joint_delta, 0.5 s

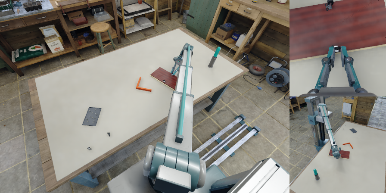R joints 49 79 261 247 19 -106 -145, 669 -589 36, -6 54 -84, 99 13 2, 14. Torso joints 680. Base. Camera 18 130 902, 51 -33 -79, -54 -84 0

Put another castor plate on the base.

R500500500500500500500510 B500500500
